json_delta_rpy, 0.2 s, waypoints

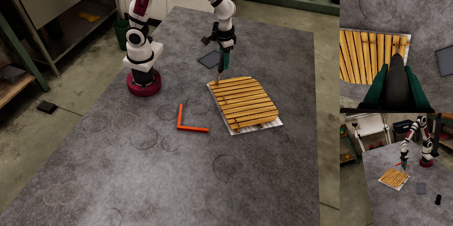R 351 107 165, 16 11 -98, -57 82 0, 34. Camera 403 -648 745, -23 56 -79, 93 38 0

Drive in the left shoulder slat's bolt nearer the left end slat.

{"arm": {"position": {"x": -0.1, "y": 0.0, "z": -2.9}, "rotation": {"roll": -0.6, "pitch": 0.5, "yaw": 0.1}, "grip": 0.31}}
